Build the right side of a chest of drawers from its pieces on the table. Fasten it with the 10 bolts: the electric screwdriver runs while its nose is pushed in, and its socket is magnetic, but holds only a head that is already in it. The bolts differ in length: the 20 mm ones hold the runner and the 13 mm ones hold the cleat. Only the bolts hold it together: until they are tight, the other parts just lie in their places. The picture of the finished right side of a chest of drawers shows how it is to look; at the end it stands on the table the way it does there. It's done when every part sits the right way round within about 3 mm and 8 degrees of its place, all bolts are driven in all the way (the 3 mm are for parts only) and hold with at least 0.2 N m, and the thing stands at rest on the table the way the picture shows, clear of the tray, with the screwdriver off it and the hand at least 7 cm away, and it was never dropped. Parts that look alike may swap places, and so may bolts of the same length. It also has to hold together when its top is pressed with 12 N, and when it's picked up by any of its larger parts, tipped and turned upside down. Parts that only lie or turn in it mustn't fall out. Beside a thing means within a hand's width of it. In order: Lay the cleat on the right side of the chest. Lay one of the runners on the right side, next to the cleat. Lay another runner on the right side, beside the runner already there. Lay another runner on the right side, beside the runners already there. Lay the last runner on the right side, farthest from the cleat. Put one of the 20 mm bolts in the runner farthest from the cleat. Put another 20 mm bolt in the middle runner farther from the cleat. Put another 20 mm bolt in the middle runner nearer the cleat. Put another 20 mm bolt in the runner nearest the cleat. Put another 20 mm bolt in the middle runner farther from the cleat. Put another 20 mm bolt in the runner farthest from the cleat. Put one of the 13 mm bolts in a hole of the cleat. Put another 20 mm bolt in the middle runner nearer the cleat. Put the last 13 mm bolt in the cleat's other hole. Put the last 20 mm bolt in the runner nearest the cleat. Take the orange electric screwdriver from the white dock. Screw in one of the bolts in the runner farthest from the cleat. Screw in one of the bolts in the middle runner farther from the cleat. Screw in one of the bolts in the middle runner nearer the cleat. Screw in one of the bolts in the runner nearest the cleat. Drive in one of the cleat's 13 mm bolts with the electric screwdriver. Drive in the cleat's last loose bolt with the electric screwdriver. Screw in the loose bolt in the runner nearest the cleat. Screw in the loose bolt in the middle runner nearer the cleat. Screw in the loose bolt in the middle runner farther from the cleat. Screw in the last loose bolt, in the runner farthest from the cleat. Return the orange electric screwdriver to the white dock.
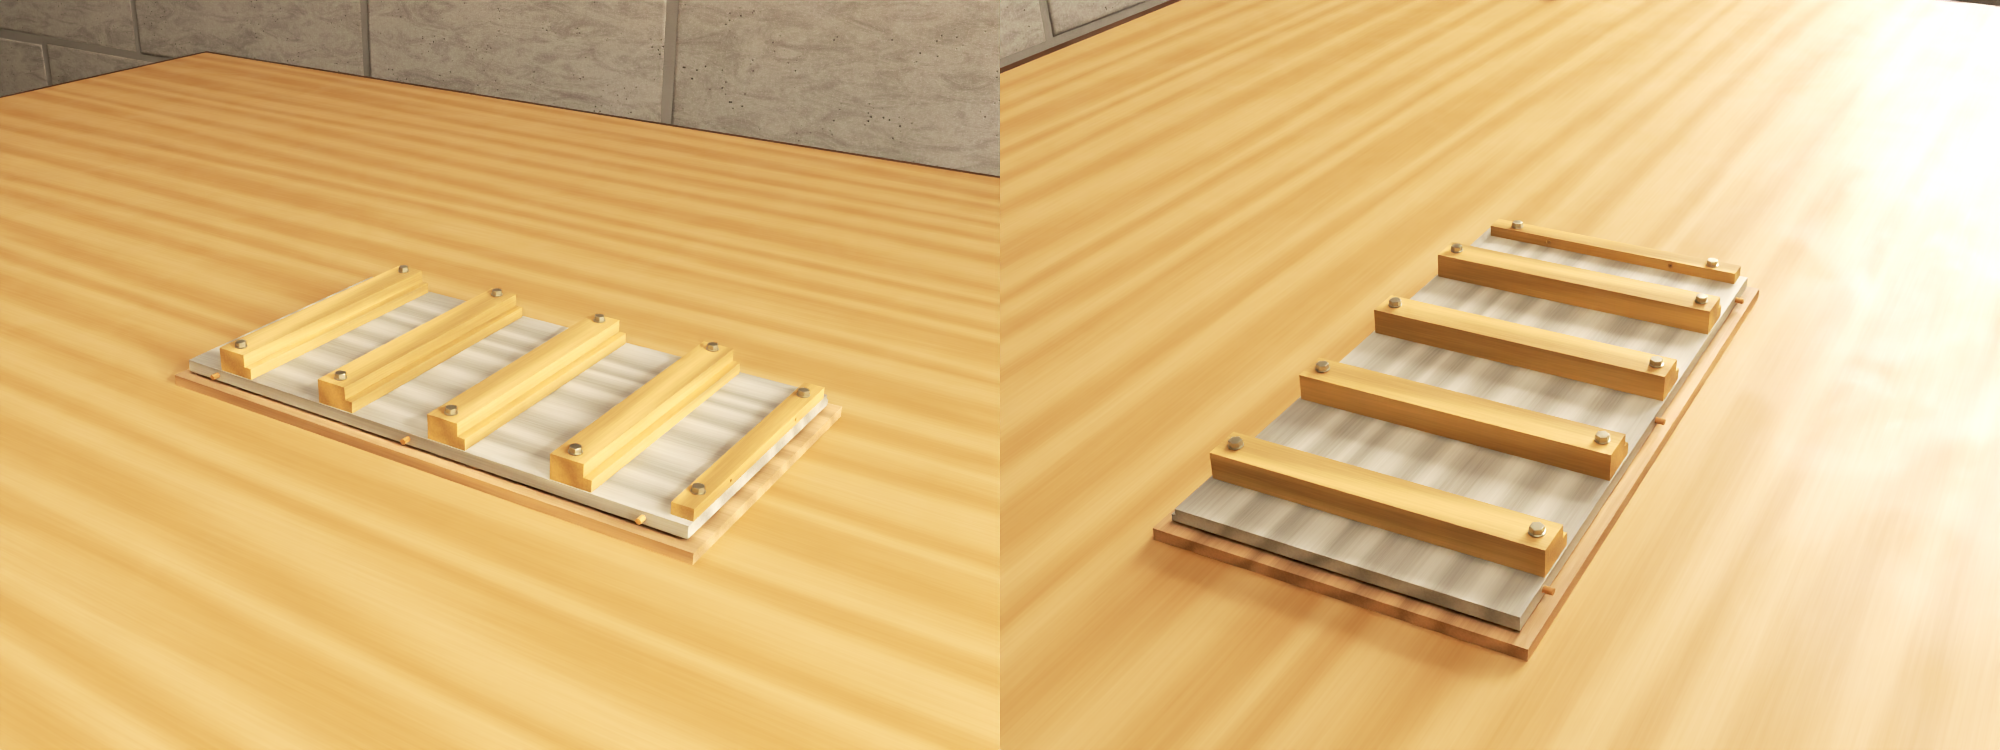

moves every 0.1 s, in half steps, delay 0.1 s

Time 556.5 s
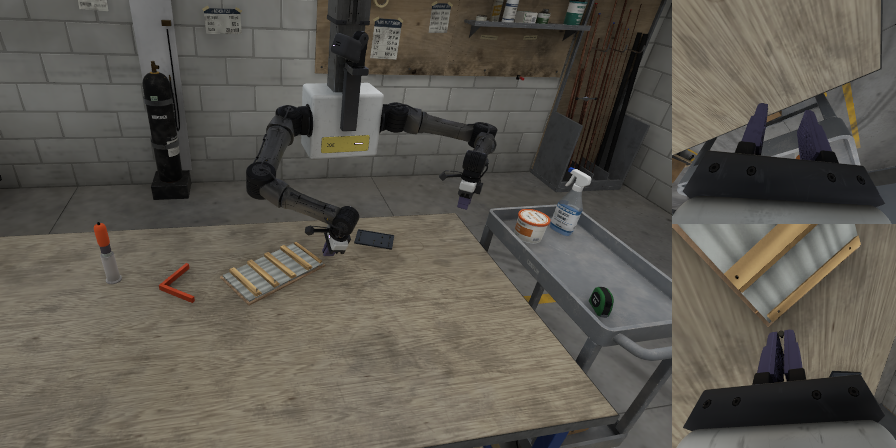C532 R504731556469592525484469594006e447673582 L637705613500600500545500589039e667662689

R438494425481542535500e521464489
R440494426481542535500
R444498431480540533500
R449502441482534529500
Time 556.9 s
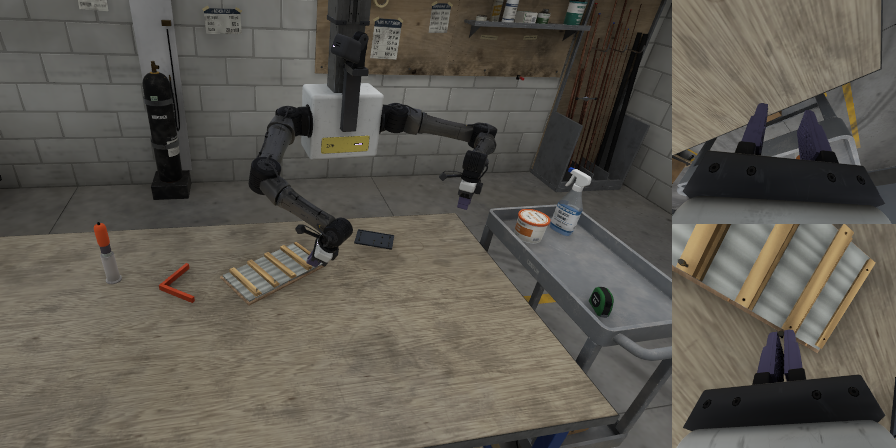C532 R491730540455585525520483596006e452669580 L637705613500600500545500589039e667662689

R459510456488526523500
R472514473493516515500e523502500
R484516488496508507500
R493510496
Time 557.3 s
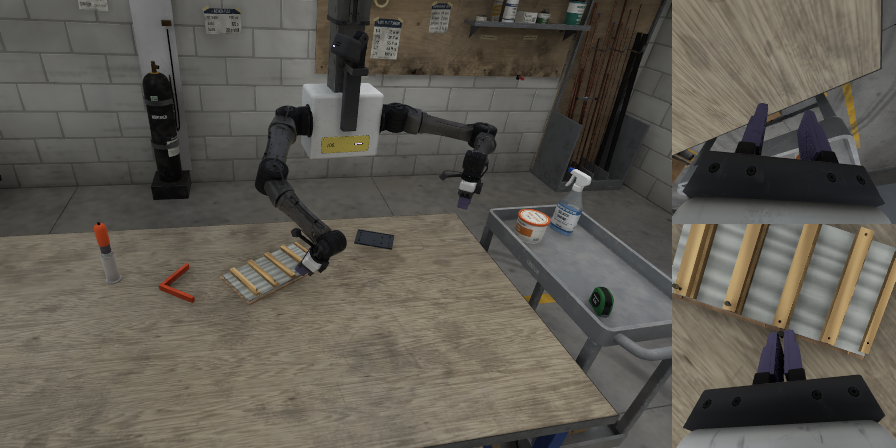C532 R484732534448581527536492593006e457669580 L637704613500600500545500589039e666662689

hold
R502502501
hold
hold
R500500500
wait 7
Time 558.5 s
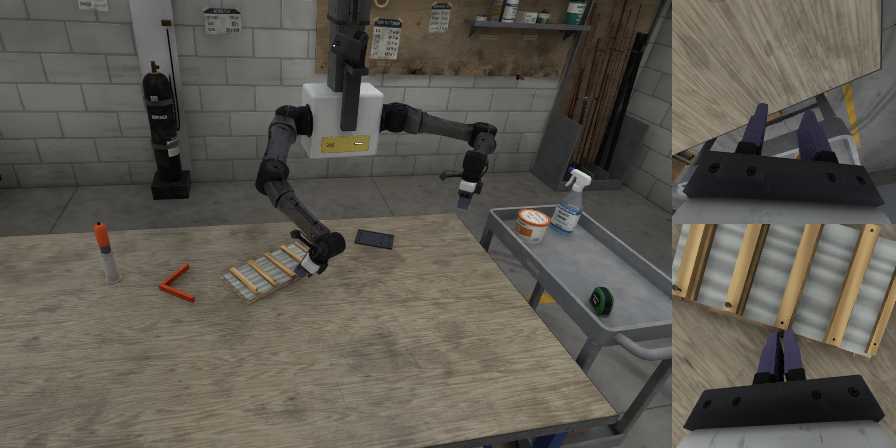C532 R484733534448581527535492593006e457670580 L637705613500600500545500589039e666662689

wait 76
R496502502
R490504505497502501500
R484504507
R483504509
R489504507
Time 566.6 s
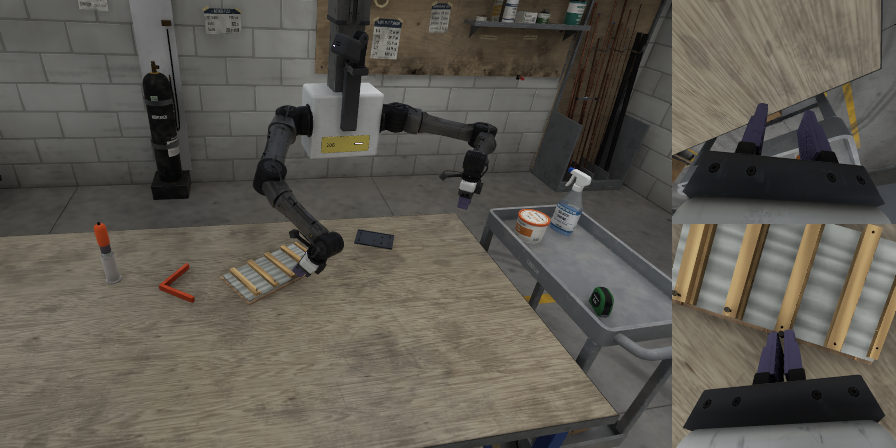C532 R482733535448581526536493593006e453670580 L637705613500600500545500589039e667662689

R492504505
R496504502
R497506501
R497506501
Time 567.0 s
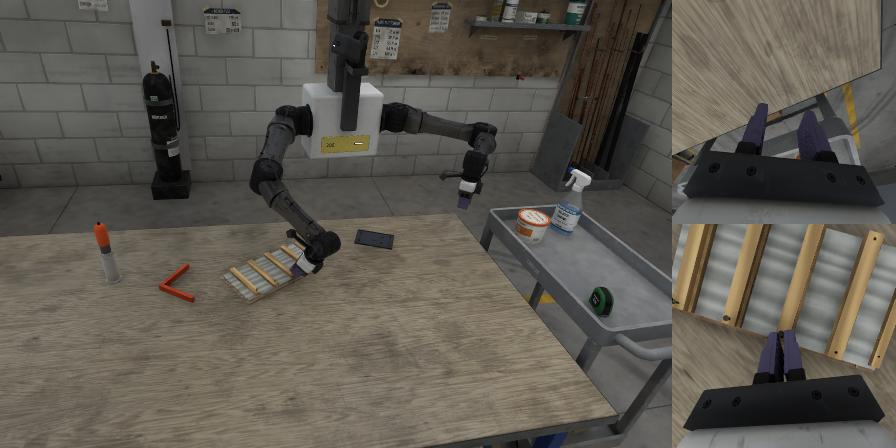C532 R480734536448581526536493593006e452670581 L637705613500600500545500589039e667662689

hold
hold
R499500502
hold
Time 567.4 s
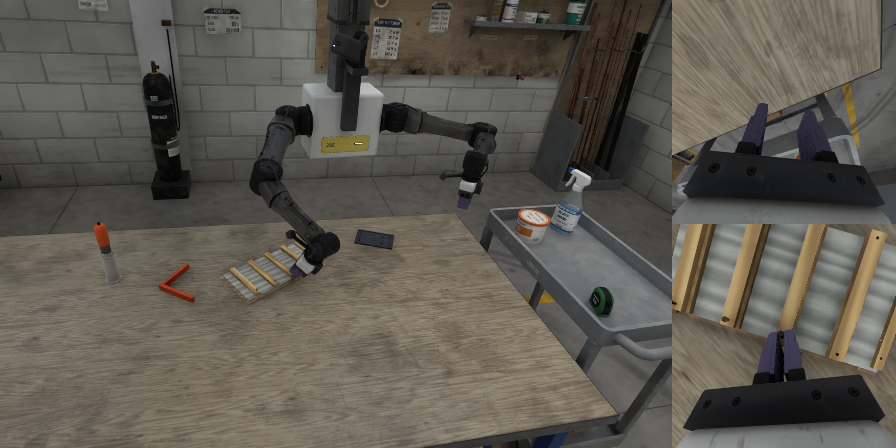C532 R480735536448581526536493593006e451670581 L637705613500600500545500589039e666662689

R497502501
R496502502
hold
R498502503504500505500
R499502502508500514500
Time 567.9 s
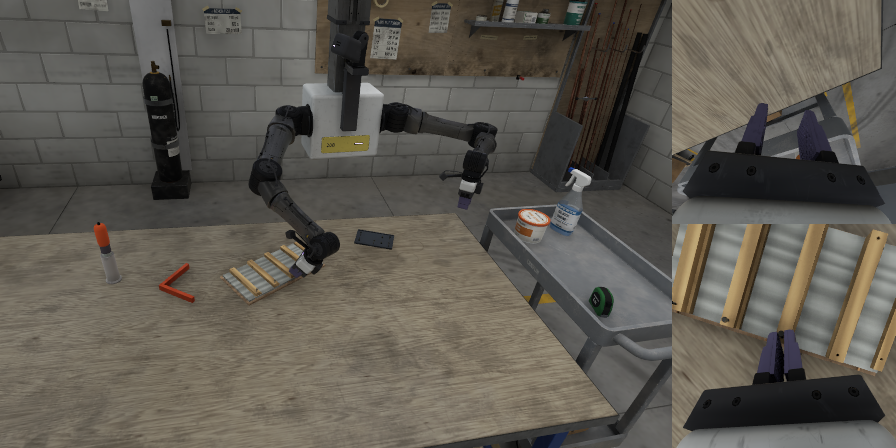C532 R480735536448581526536493593006e452671581 L637705613500600500545500589039e667662689

R502504501508500514500
hold
R499500502501500503500
hold
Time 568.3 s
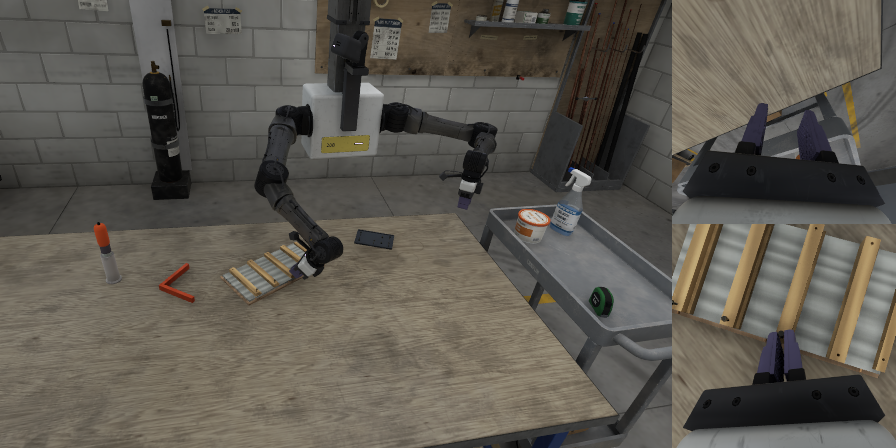C532 R480735536443576529537492593006e456672581 L637705613500600500545500589039e666662689

hold
hold
hold
hold
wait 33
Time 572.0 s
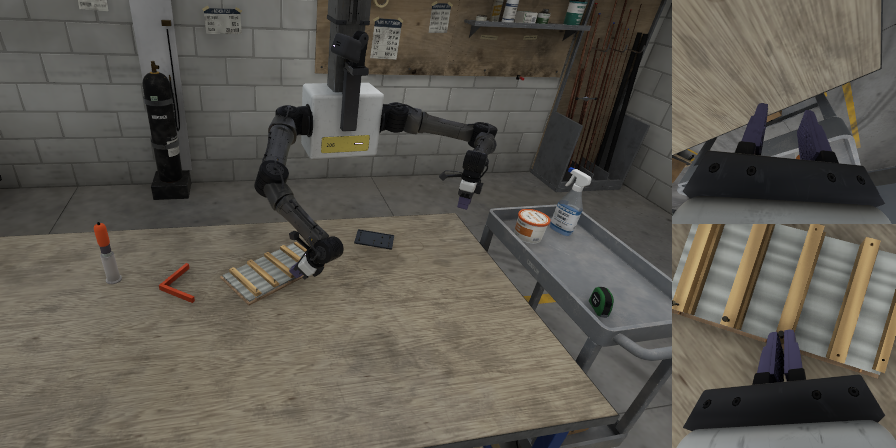C532 R480735536442576529537492593006e456672581 L637705613500600500545500589039e666662689

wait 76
R500502500503500502500
R500502500503500507500
R502502501504500512500e530500497
R502502501507500516500
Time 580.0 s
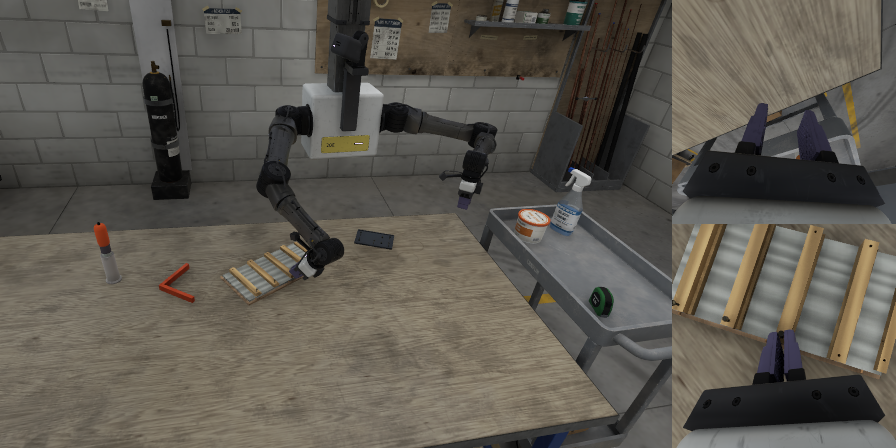C532 R480735536439573531537492593006e460672580 L637705613500600500545500589039e667662689

R500504500510500515500e544504501
R500506500507500511500
R500506500505500508500
R499504502502500504507
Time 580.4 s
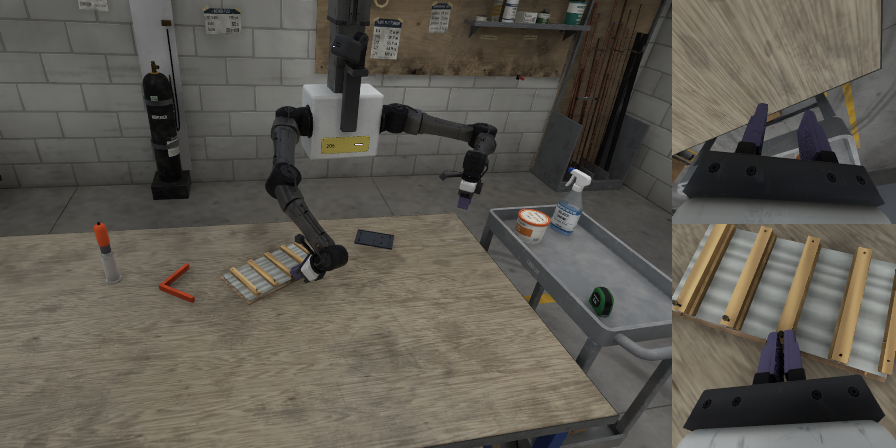C532 R480736536433565535538490592006e467674581 L637705613500600500545500589039e667663689

hold
R499502502500500500514
R499502502500500500504
hold
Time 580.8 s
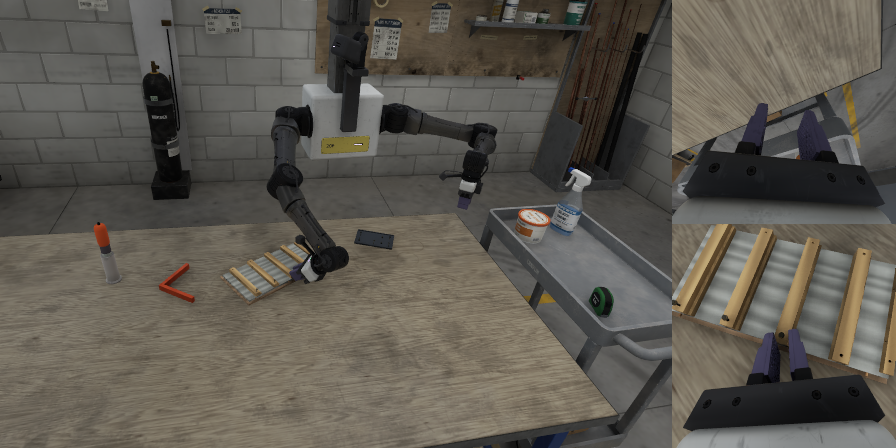C532 R480737536432565535538490592020e467674581 L637705613500600500545500589039e667663689

R501500498500500500494
R501498498
hold
hold
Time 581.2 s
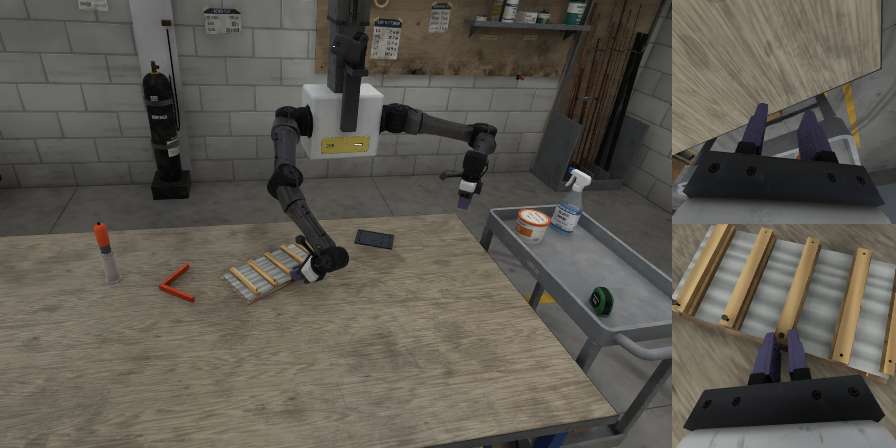C532 R480737536432565535538490592012e468674581 L637705613500600500545500589039e667663689

R500494500
R503486502497502498500
R514478511490506497500e478472494
R526478523484512492500e472460492
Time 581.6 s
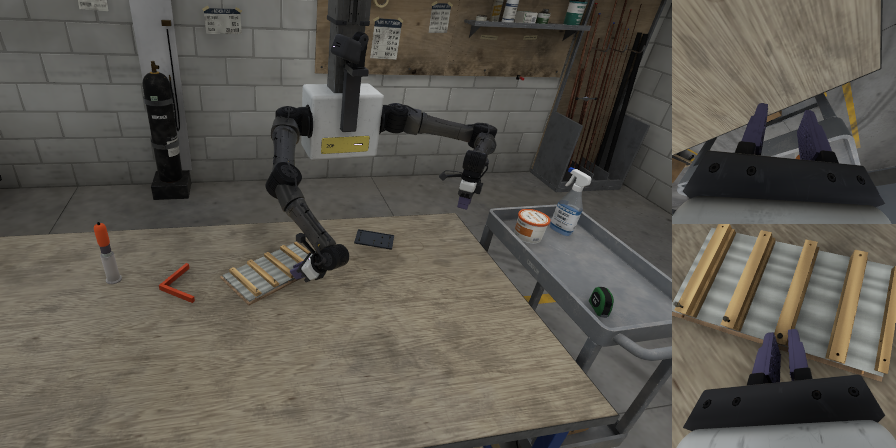C532 R481734537434567534540493592014e465671580 L637705613500600500545500589039e667662689

R546484540475520487500e467448492
R563492554465528484500
R574500563460534481500e459470498
R577502565458536477500
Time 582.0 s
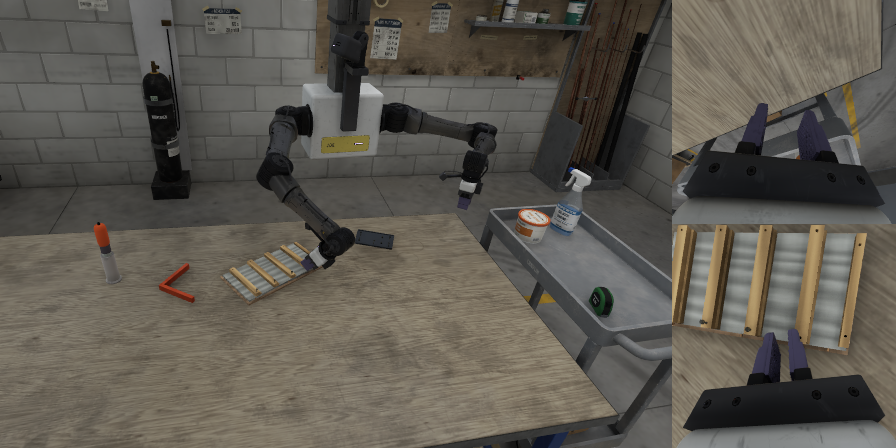C532 R493732548448581527556508583014e457662579 L637705613500600500545500589039e666662689

R578500564458536477500
R578500564457536479500e481488500
R580500565457538479500 Le500508500
R580502565455538478500
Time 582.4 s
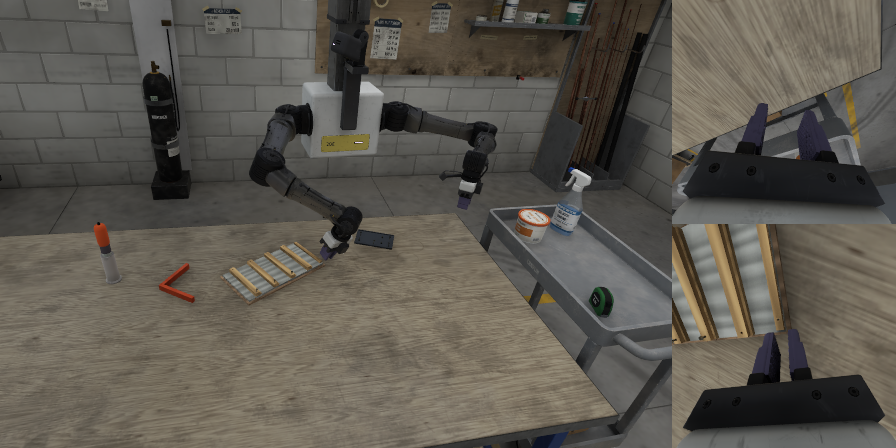C532 R510732561467594510577521560014e453660579 L637705613500600500545500589039e666662689

R580500565455536478500e515494498
R580496565456534476500
R578498564458534477500
R578498564457536479500
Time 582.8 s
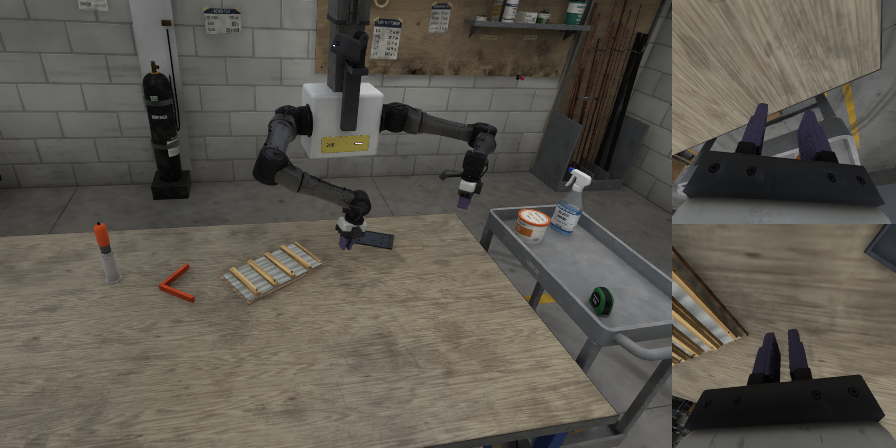C532 R527732575482597485593522531014e458659579 L637705613500600500545500589039e666662689

R577498563457536479500e572508501
R574496563457536479500
R572498562457536479500
R570502559459534480500
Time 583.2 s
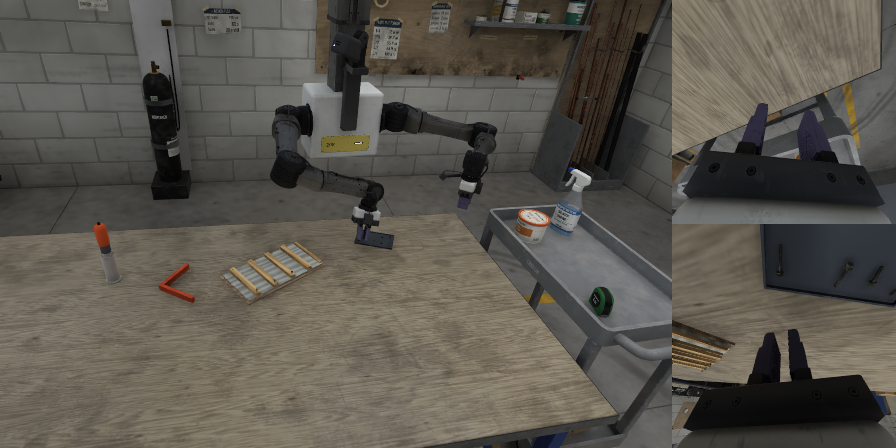C532 R543731588489590459599512500014e475662580 L637705613500600500545500589039e666662689

R557504549466526482500e586524520
R544508536475520487500
R524510519484512492500
R509510508493506496500
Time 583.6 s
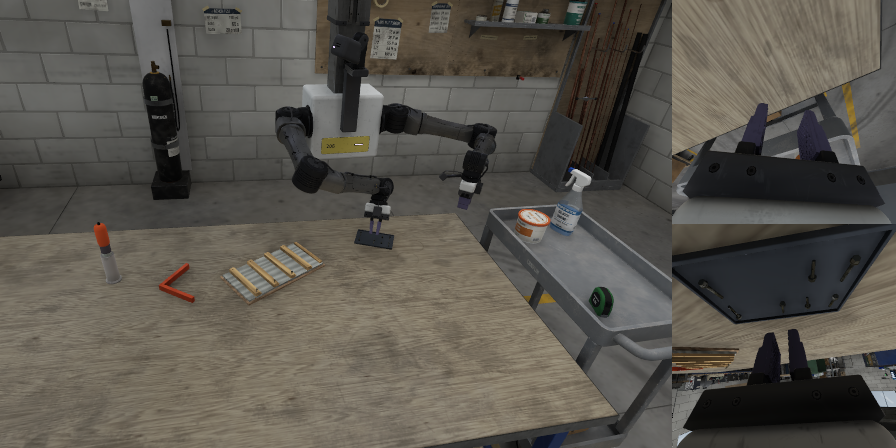C532 R552733596490582443599500483014e490667584 L637705613500600500545500589039e666663689

R502508501498502499500
hold
R500500500
hold
hold
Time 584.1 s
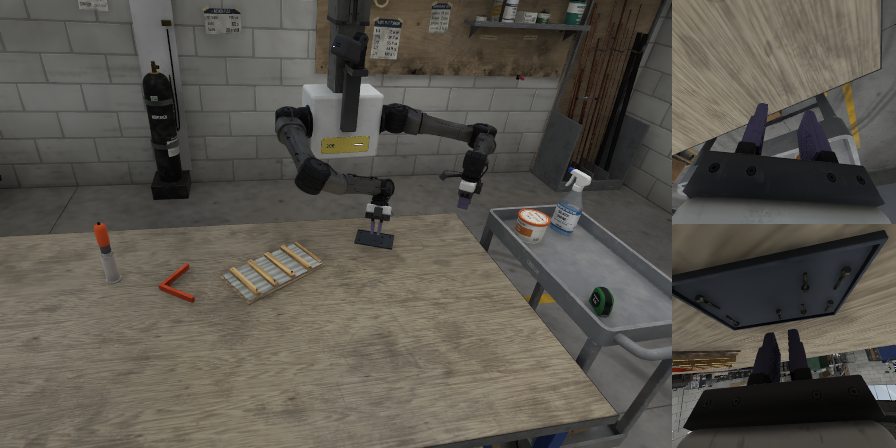C532 R553734597490581443598500482014e491668584 L637705613500600500545500589039e666663689

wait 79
R500504500
R498510499500502500500
R498516499
R498522499500502500500
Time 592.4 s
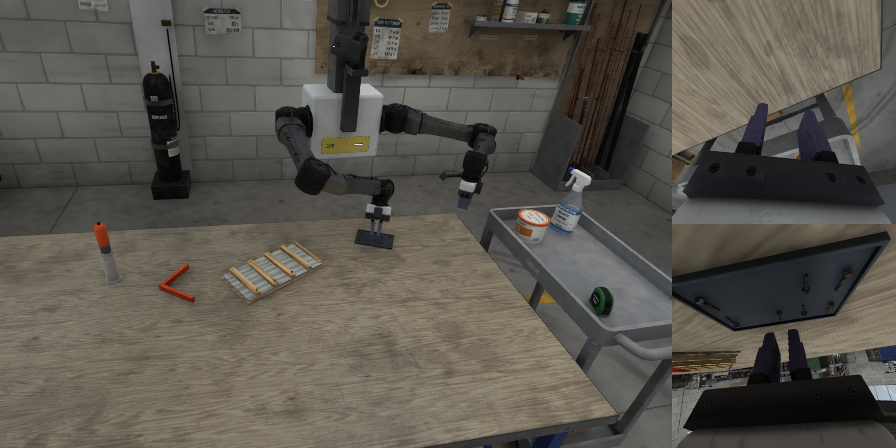C532 R552735596489581443598500481014e491670584 L637705613500600500545500589039e666663689

R501522498500502500500
R501520498
R500516500
R500512500
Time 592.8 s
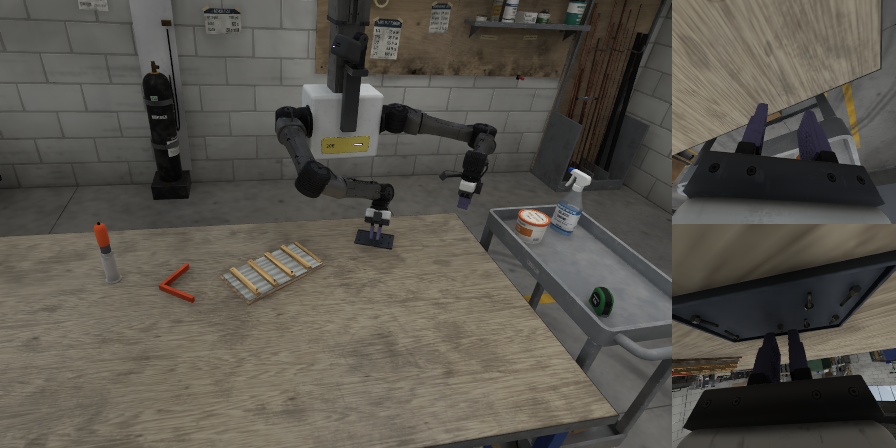C532 R552739596489581443598500480014e491673585 L637705613500600500545500589039e666663689

R500506500e503496502
hold
hold
hold
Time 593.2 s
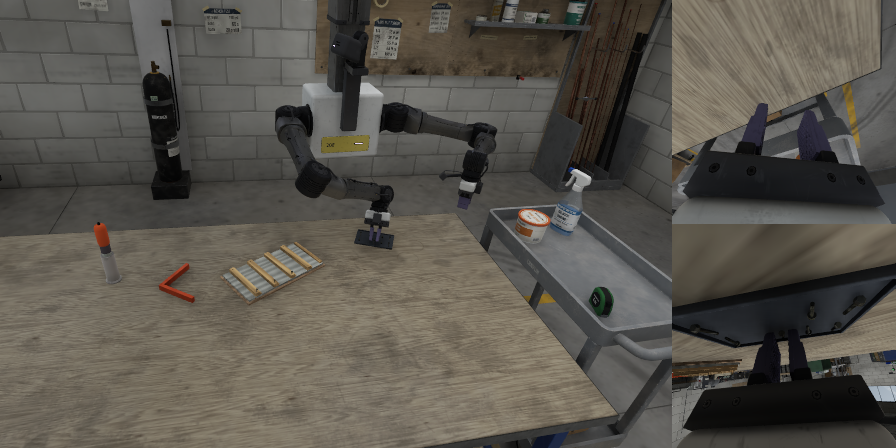C532 R552740596489581443598500480014e491672585 L637705613500600500545500589039e666662689

R500502500500500500495
hold
hold
hold
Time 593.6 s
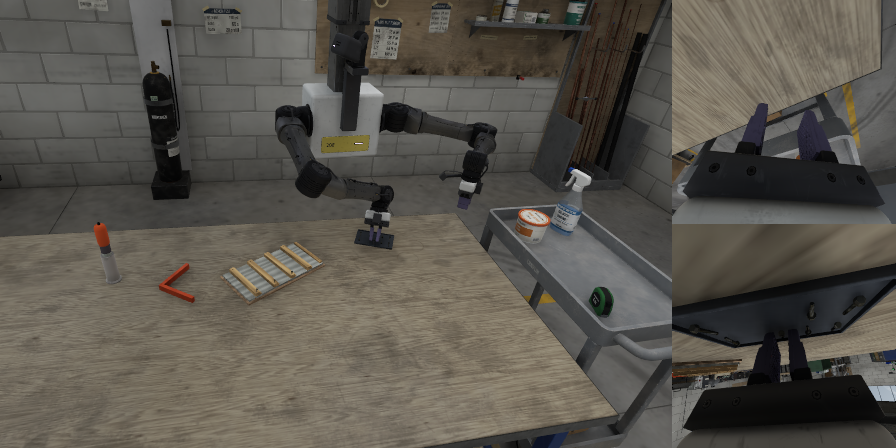C532 R552740596489581443598500480008e491672585 L637705613500600500545500589039e666662689

R500502500500500500497
hold
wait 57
R500500500
R500494500
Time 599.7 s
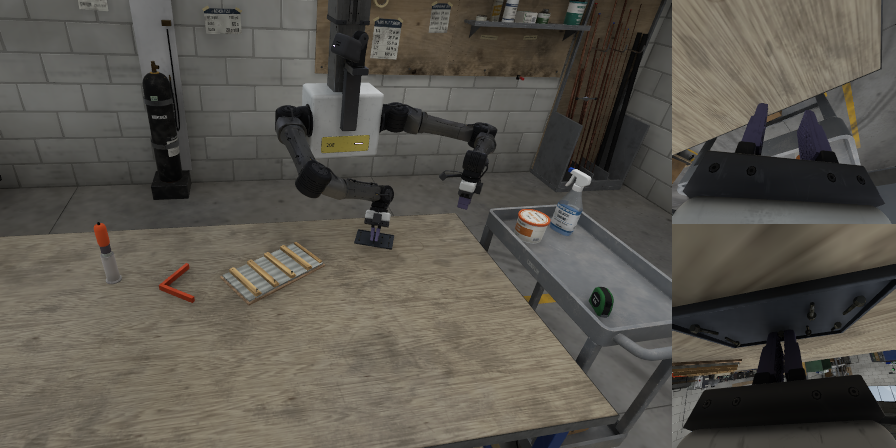C532 R552740596489581443598500481006e491672585 L637705613500600500545500589039e666662689

R498486499501502498500
R486478496503506495500
R471476494505510491500
R450478491511516486500
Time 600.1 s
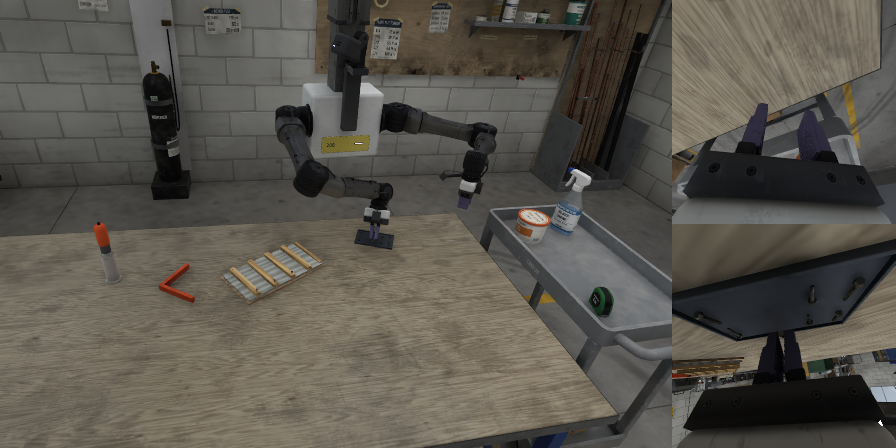C532 R550736596489583445597497477006e487670584 L637705613500600500545500589039e666662689

R431484486517522480500e403496479
R417492483520528475500
R411496481522532471500
R408496482525532471500e354504503
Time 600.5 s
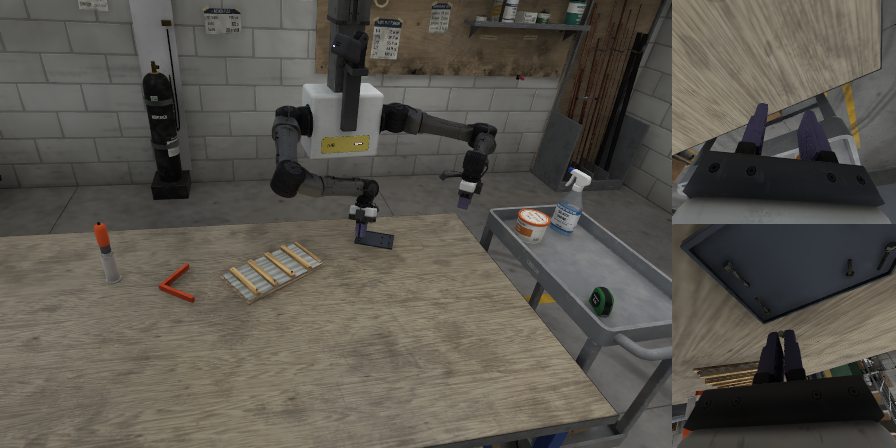C532 R533734592496591459589485457006e462671580 L637705613500600500545500589039e666663689

R407496479525532471500
R407496479523532470500
R406496481523534470500e351498541
R406496481525534471500
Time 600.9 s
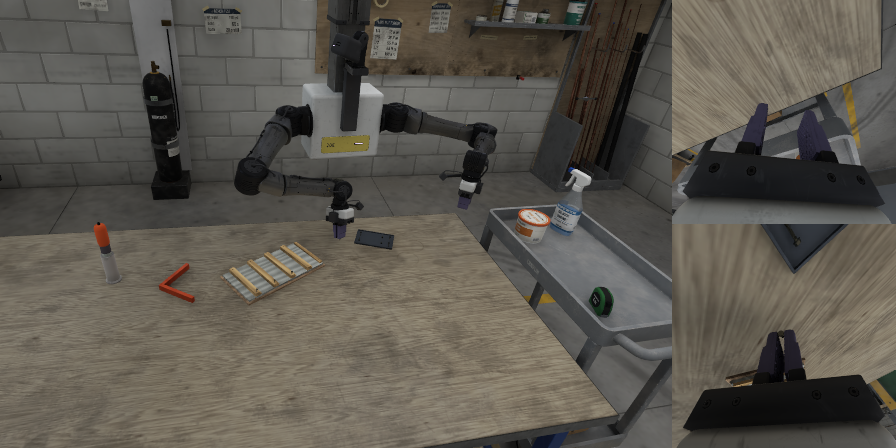C532 R513733588509596475571476434006e430671586 L637705613500600500545500589039e666663689

R407496479524532472500
R407496479522532471500
R410494478523532470500
R410494478523532470500e398476581
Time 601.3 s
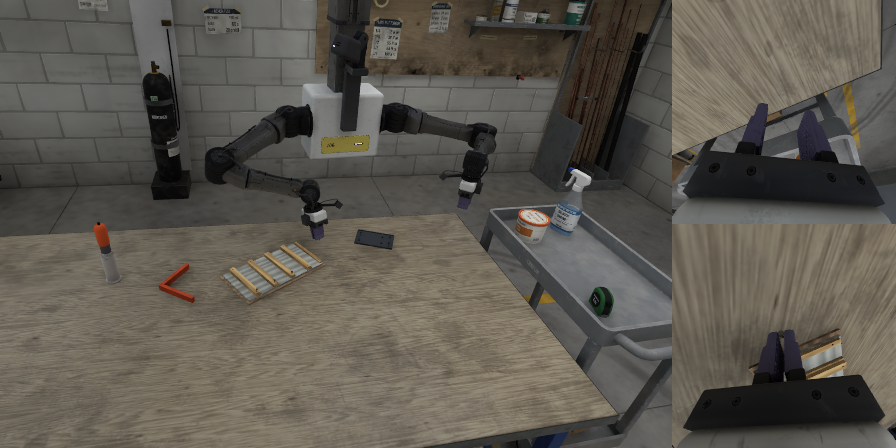C532 R494732584526596488548476415006e403669601 L637705613500600500545500589039e666663689

R410494476523532470500
R411492474523532470500
R411492477522532471500
R416496477521530473500
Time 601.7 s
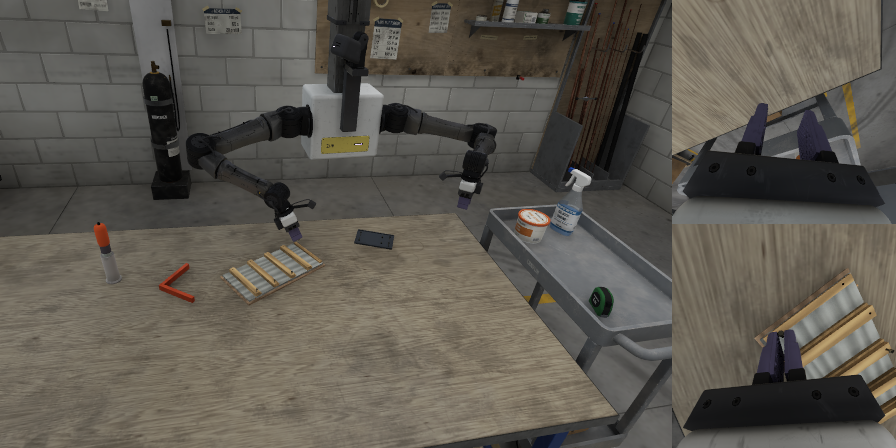C532 R475730579544589495522484404006e386664618 L637705613500600500545500589039e666663689

R424500479520528475500
R442506484517522480500
R461512488511516486500
R483514494507510492500
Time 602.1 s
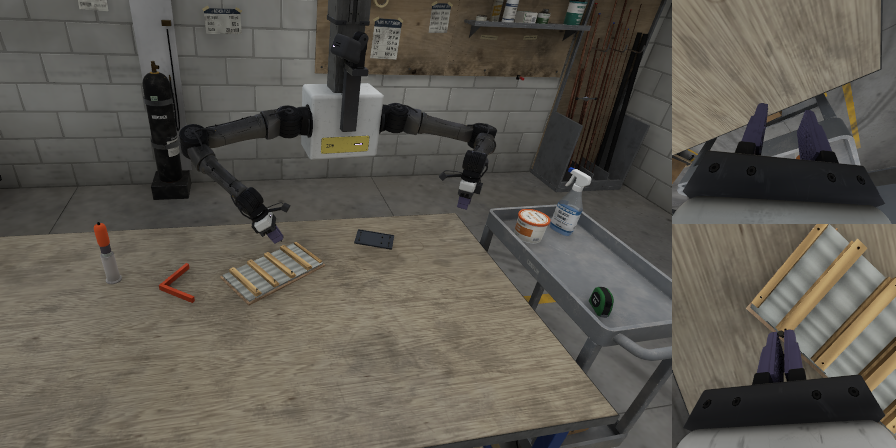C532 R461731575557582497503494400006e380662628 L637705613500600500545500589039e666663689

R497512498
R500508500
R500504500500500500500
hold
